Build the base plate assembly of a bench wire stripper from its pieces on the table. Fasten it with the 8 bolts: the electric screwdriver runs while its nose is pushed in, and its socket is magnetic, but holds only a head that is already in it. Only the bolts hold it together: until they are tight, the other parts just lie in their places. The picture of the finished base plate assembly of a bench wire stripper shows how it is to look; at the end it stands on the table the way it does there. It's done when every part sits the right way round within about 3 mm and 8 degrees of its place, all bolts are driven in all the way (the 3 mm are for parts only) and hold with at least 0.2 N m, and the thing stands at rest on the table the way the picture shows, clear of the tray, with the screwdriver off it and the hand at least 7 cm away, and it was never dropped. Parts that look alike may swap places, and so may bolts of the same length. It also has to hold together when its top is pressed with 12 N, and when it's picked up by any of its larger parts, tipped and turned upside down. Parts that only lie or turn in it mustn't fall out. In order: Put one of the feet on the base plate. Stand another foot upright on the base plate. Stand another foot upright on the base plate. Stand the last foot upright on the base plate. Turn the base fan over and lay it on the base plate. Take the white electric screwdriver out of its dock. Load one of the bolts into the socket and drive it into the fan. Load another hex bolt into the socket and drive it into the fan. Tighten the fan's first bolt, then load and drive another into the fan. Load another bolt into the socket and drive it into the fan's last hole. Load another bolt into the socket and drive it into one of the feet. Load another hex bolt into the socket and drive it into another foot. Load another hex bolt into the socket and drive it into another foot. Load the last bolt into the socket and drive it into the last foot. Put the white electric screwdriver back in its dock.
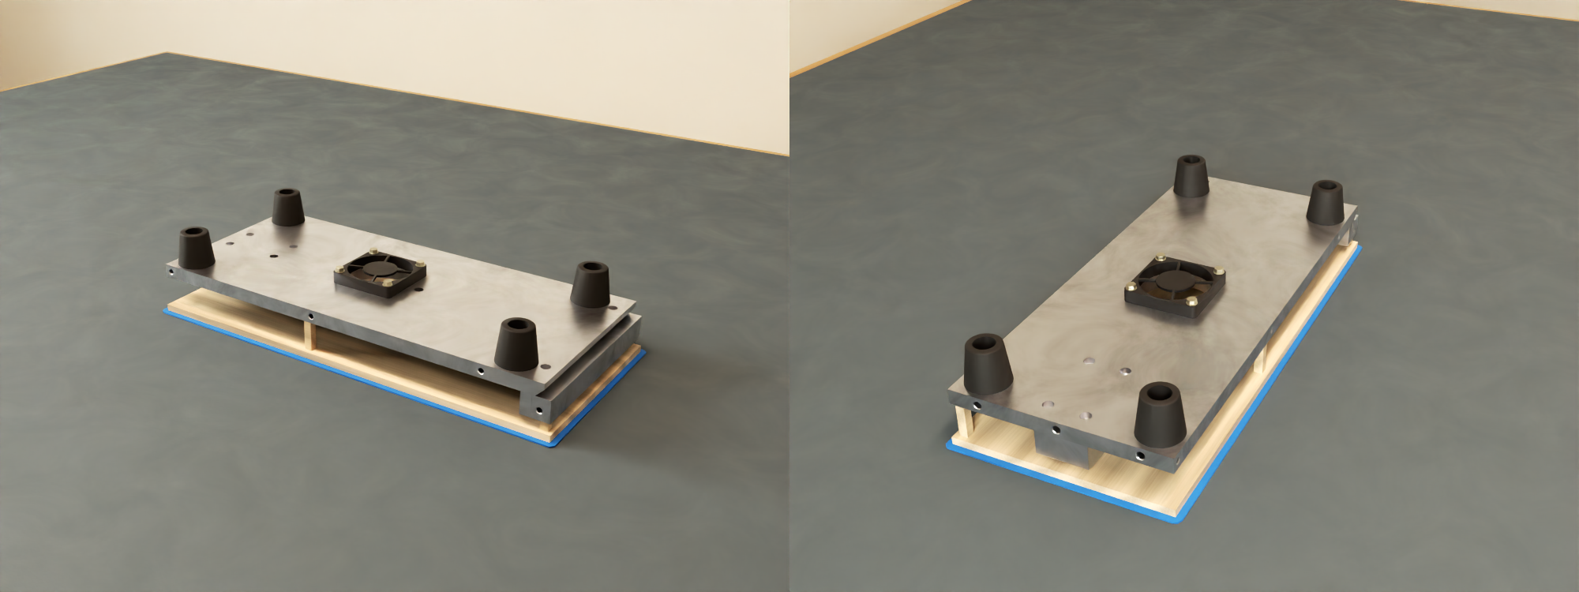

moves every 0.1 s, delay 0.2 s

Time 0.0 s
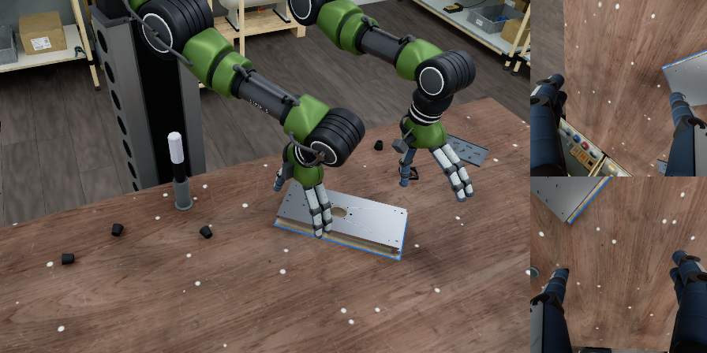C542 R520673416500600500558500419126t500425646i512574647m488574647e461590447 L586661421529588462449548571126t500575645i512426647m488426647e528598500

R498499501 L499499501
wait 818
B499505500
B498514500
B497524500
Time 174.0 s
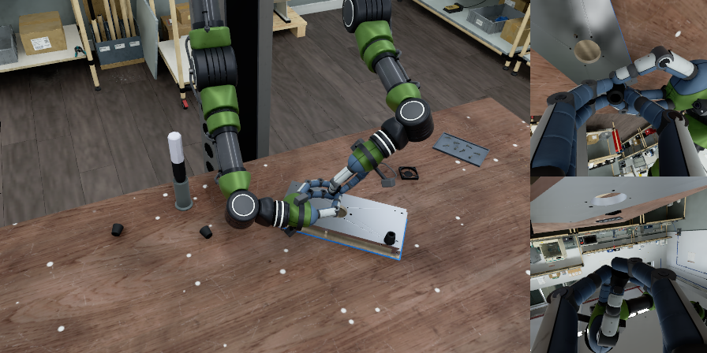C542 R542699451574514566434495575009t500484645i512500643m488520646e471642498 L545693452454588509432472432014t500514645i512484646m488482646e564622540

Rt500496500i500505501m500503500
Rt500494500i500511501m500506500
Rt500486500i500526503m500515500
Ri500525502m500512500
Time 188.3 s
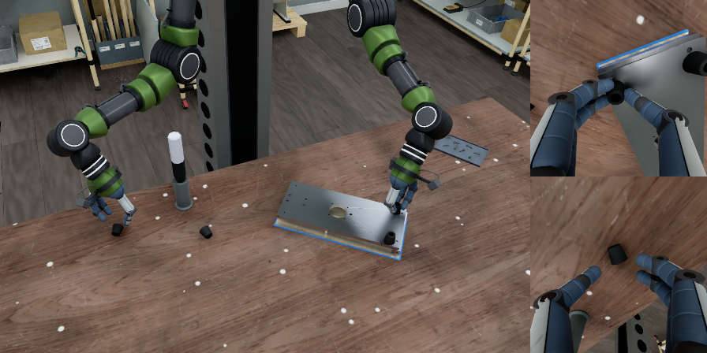C542 R410717446500600500407500537044t500469646i512530647m488529647e444650522 L586714458501600497430499428014t500515645i512485646m488482646e570629549

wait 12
Lt500495498i500505498m500505498
Lt500499500i500501500m500501500
Lt500501500i500499500m500499500
Lt500502500i500498500m500497500
Lt500503500i500497500m500496500
Lt500506500i500494500m500494500
Lt500514500i500487500m500488500
Lm500492500
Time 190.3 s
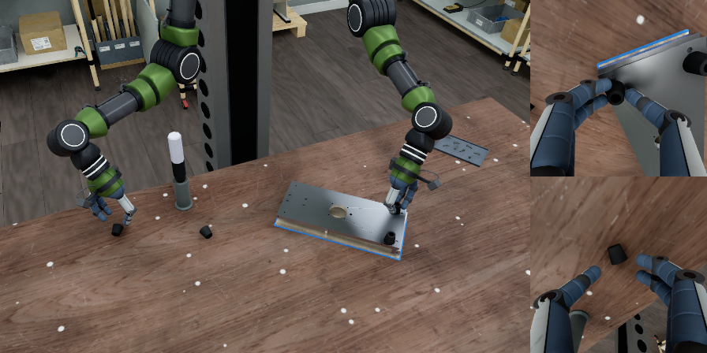C542 R410717446500600500407500537044t500469646i512530647m488529647e444650522 L586714458501600497430499428022t500518645i512481646m488478646e570629549

hold
hold
L500496501
L500488502
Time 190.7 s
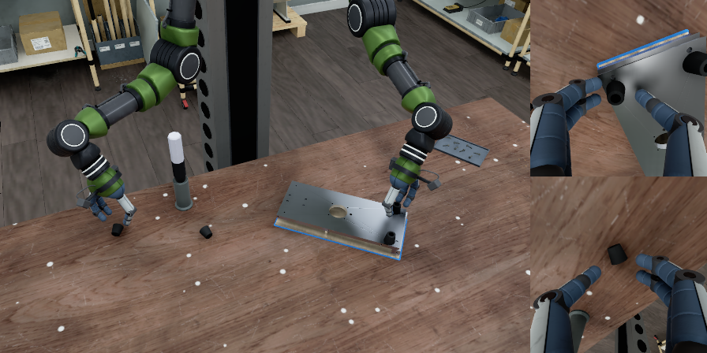C542 R410717446500600500407500537044t500469646i512530647m488529647e444650522 L586714458501600497430499428043t500530645i512470646m488470646e570629549

L500479502
L500473502
L500471501
L499472502
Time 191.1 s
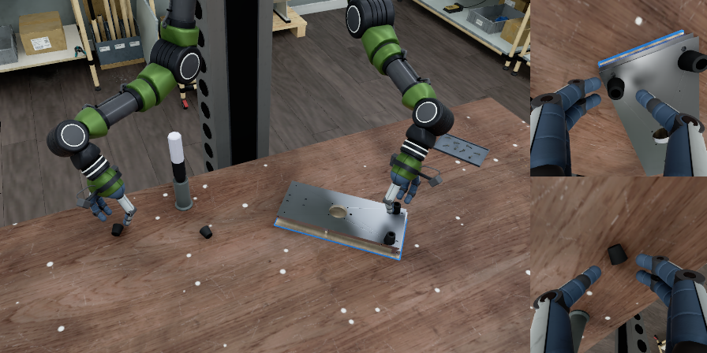C542 R410717446500600500407500537044t500469646i512530647m488529647e444650522 L586709458501600497430498428043t500531645i512470646m488470646e569632551

L499476501
L500484502
hold
L500497502
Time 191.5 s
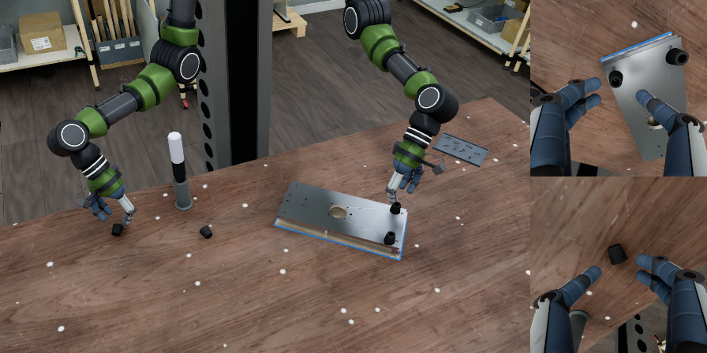C542 R410717446500600500407500537044t500469646i512530647m488529647e444650522 L586701458501600497430498428043t500531645i512470646m488470646e568633553

hold
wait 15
R501501501
R501508501
R501515501
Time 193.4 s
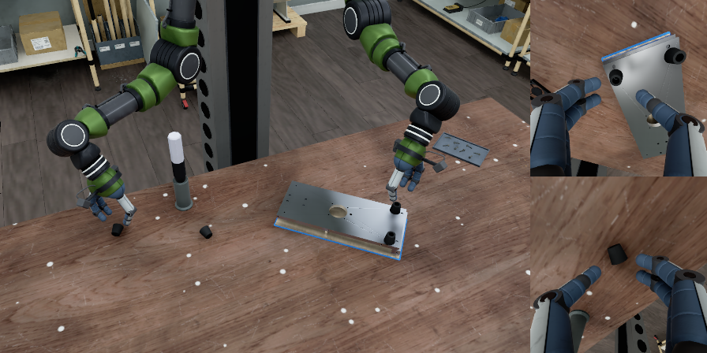C542 R410717446500600500407500537044t500469646i512530647m488529647e444650522 L586700458501600497430499428043t500531645i512470646m488470646e568633553

R501518501
R500516501
R500513502
R500509501
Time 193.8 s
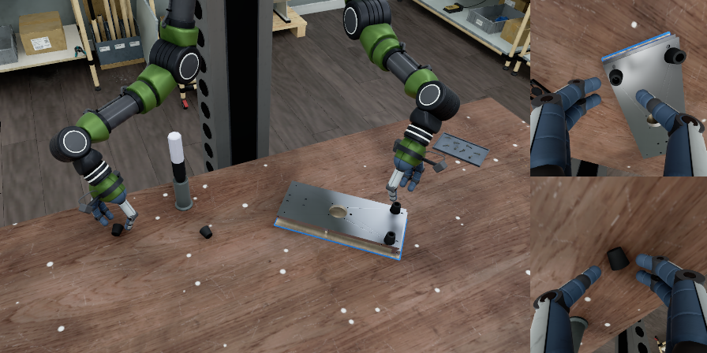C542 R411722446500600501407500537044t500469646i512530647m488529647e443650521 L586700458501600497430499428043t500531645i512470646m488470646e568633553

hold
hold
hold
hold
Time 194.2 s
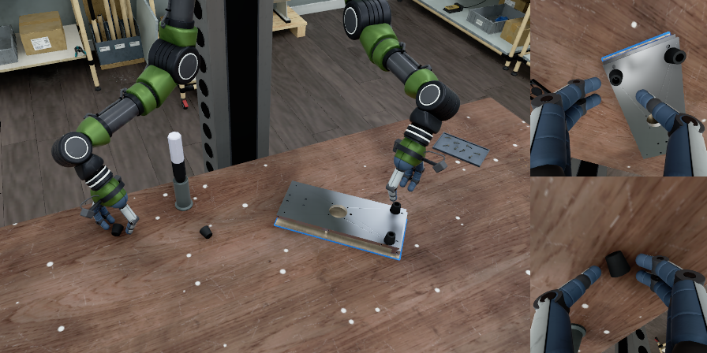C542 R411725446500600500407500537044t500469646i512530647m488529647e443650521 L586700458501600497430499428043t500531645i512470646m488470646e568633553

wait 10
Rt500505500i500495500m500495500
hold
Rt500505500i500495500m500495500
Rt500505500i500495500m500495500
Rt500505500i500495500m500495500
Rt500505500i500495500m500495500
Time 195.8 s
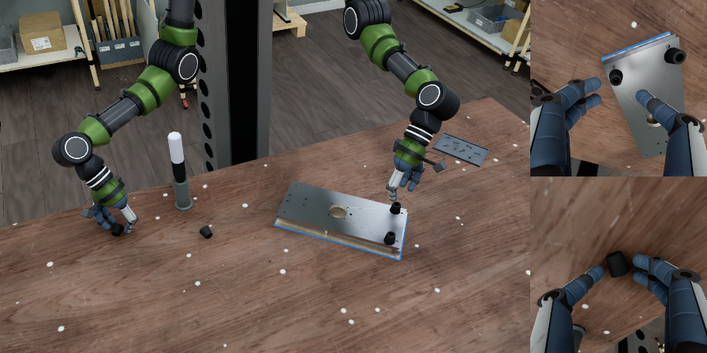C542 R411725446500600500407500537033t500474646i512525647m488524647e443650521 L586700458501600497430499428043t500531645i512470646m488470646e568633553

Rt500505500i500495500m500495500
Rt500505500i500495500m500495500
Rt500505500i500495500m500495500
Rt500500499i500499500m500495500
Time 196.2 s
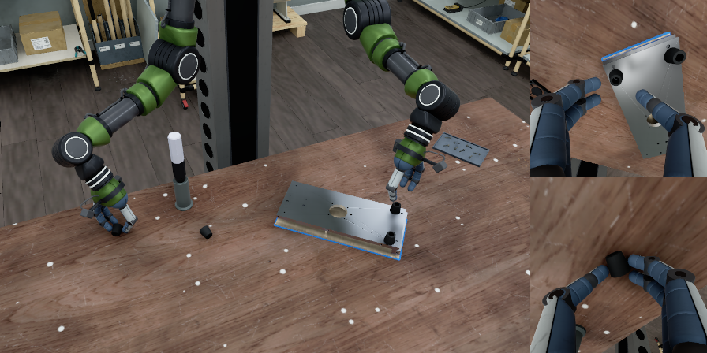C542 R411725446500600500407500537022t500480646i512519647m488519647e443650521 L586700458501600497430499428043t500531645i512470646m488470646e568633553

Rt500499500m500495500
Ri500500499m500495500
Rm500495500
Rm500495500
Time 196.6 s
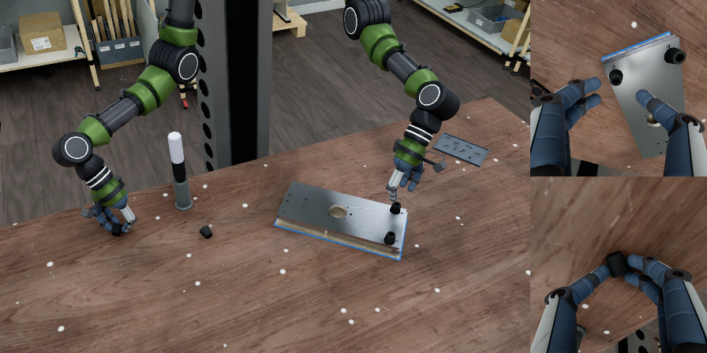C542 R411725446500600500407500537019t500480646i512519647m488513647e443650521 L586700458501600497430499428043t500531645i512470646m488470646e568633553

Rm500495500
Rt500502500m500497500
Rt500506498i500496499m500498498
Rt500509496i500493498m500496497
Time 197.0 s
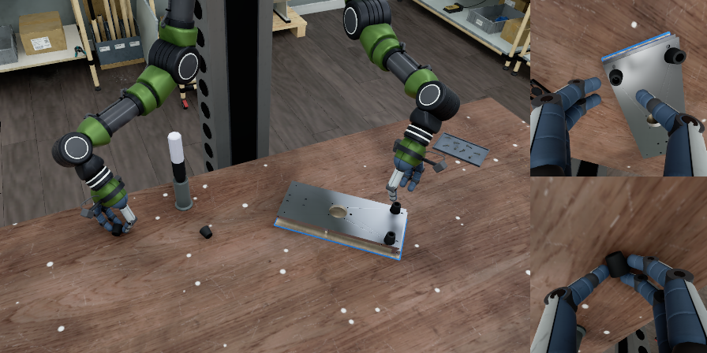C542 R411725446500600500407500537016t500480646i512519647m488507647e443650521 L586700458501600497430499428043t500531645i512470646m488470646e568633553

Rt500511496i500491497m500494497
Rt500509497i500490497
Rt500507498
Ri500488496
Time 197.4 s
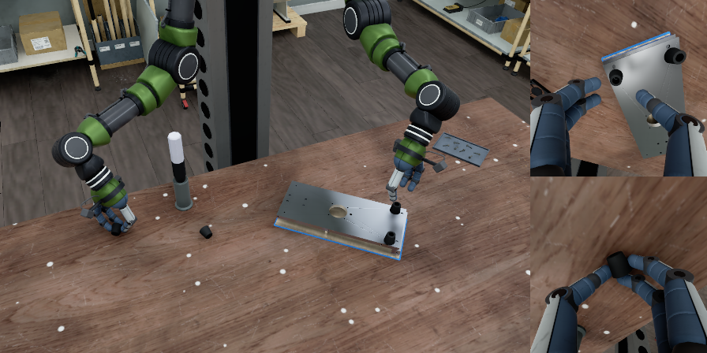C542 R411725446500600500407500537010t500484644i512520647m488502644e443650521 L586700458501600497430499428043t500531645i512470646m488470646e568633553

hold
Rt500507498
hold
hold
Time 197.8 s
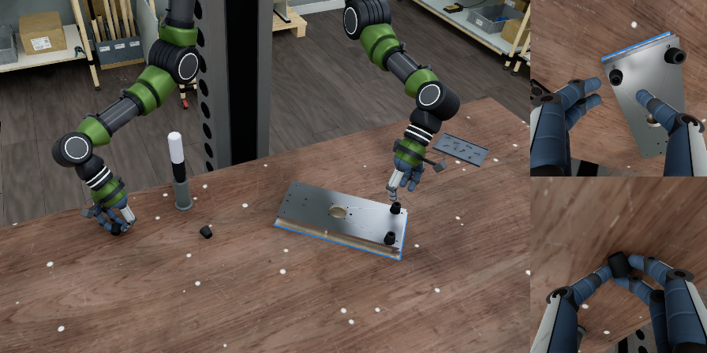C542 R411725446500600500407500537009t500484644i512520647m488501643e443650521 L586700458501600497430499428043t500531645i512470646m488470646e568633553

Ri500487496
Rm500499500
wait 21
Ri500487495
L500498502
R500491502t500506498 L498492509498504501500
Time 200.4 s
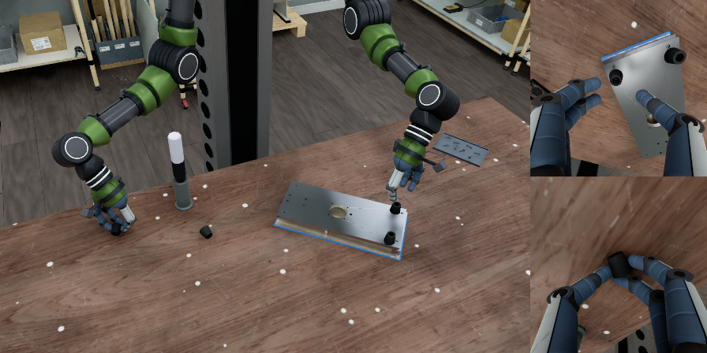C542 R411725446500600500407500537008t500484645i512519647m488500644e443650521 L586700458501600497430499428043t500531645i512470646m488470646e568633553

R500480502 L494483518496510502500
R504470500499498500500t500507498 L488472528492518503500
R511465497497495500500 L482462534489525505500
R523463492495490499500 L476460533486529506500
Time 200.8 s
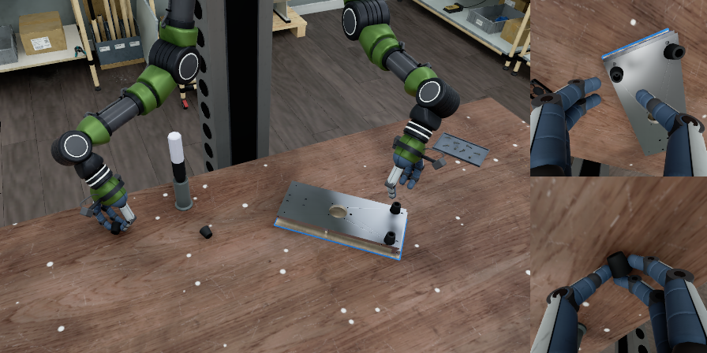C542 R411721446500600500407500537009t500484645i512519646m488500644e444650522 L585697461499600495426496433043t500531645i512470646m488470646e567637559

R535462488492485498500 L472463527485532506500
R547464487490481497500 L467469517483533506500
R554466489488478496500 L465474507482532506500
R559471493486476495500 L461479498480532507500
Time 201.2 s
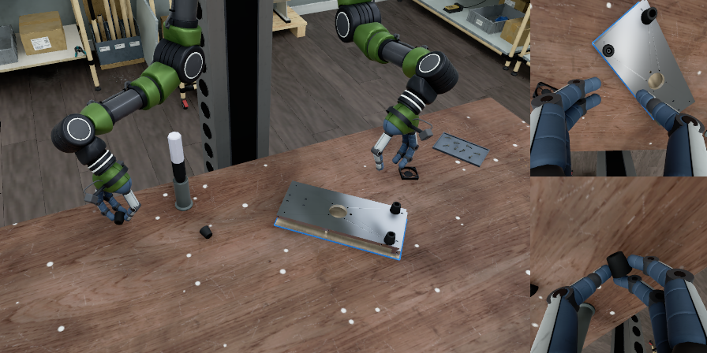C542 R417711444501600495404502528009t500484645i512519646m488500643e446651524 L578686470491598482411484458044t500531645i512470646m488470646e565642567

R561475496485474494500 L460483490480530507500
R561478499485474494500 L464493487483524505500
R561479501484474493500 L472503487489516503500
R562481504484474492500 L483507491494508502500
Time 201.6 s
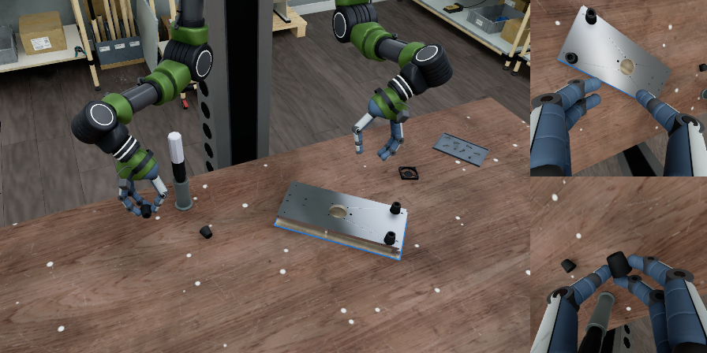C542 R439700440510597480401510496009t500484645i512519646m488500643e453652530 L563678469474590466404473502044t500531645i512470646m488470646e563643568

R564482506484474492500
R564484506484475491500
R563486506484476491500
R562487506484476490500
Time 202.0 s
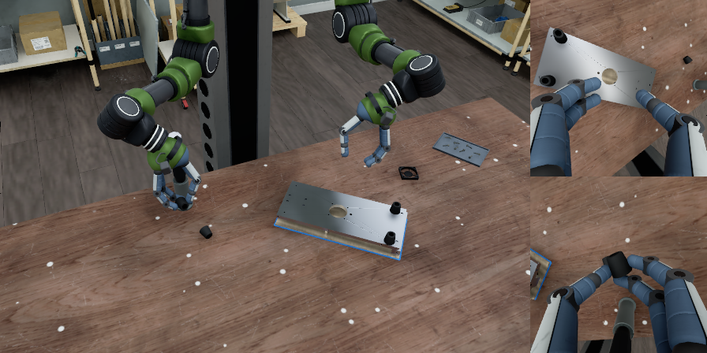C542 R460693441526591468407514465009t500484645i512519646m488500643e456653535 L557680466468587462405472514044t500531645i512470646m488470646e563642566

R562488506484476489500
R563489507484476488500
R564490507484477488500
R564491508484478487500
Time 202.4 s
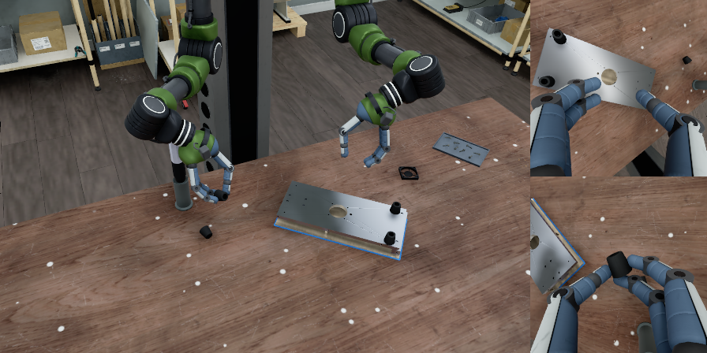C542 R481689443545581462423515438009t500484645i512519646m488500643e458653538 L557680466468587462405471514044t500531645i512470646m488470646e563642566

R564492509484478487500
R563494510485478486500
R562495510485479486500
R562497510485480485500
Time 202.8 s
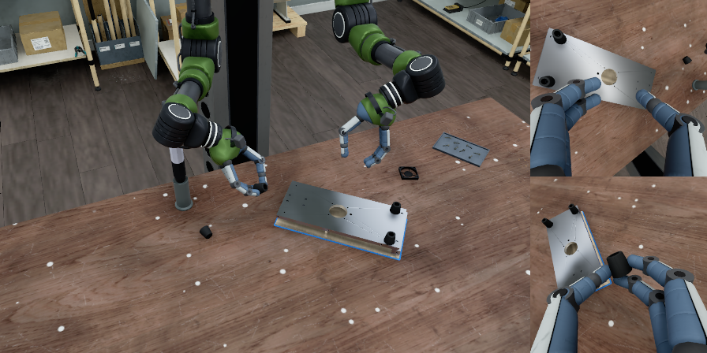C542 R503686446566566464444511418009t500484645i512519646m488500643e459653538 L557680466468587462405471514044t500531645i512470646m488470646e563642566

R562498511486480484500
R562501514486481484500
R562504516487482484500
R560510520488483484500
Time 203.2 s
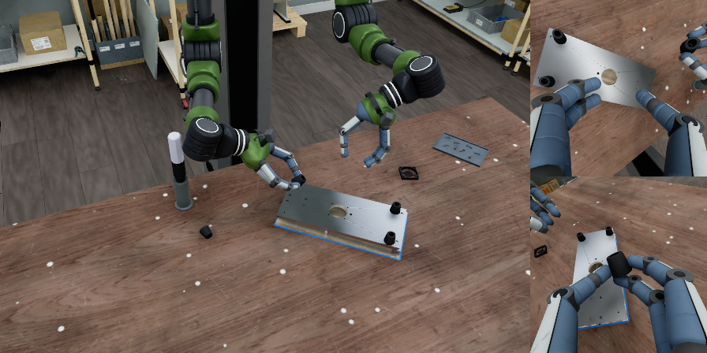C542 R525685450584547472466505406009t500484645i512519646m488500643e460653533 L557680466468587462405471514044t500531645i512470646m488470646e563642566

R556515523489484485500
R547518524491487487500
R536517521493490490500
R522512515496494494500
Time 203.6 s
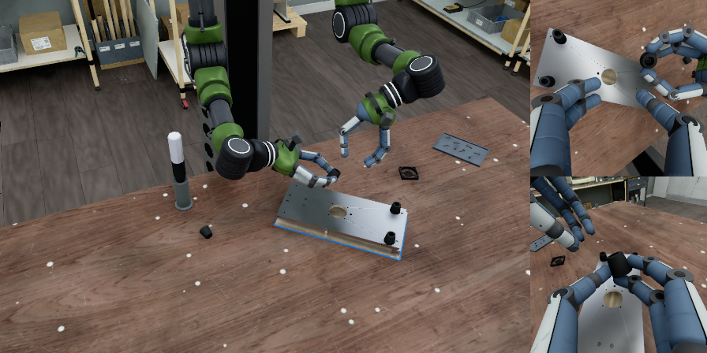C542 R545688456595528485485496401008t500484645i512519646m488500643e464652527 L557680466468587462405471514044t500531645i512470646m488470646e563642566

R511506508i500487496
R504502504499499499500
hold
hold
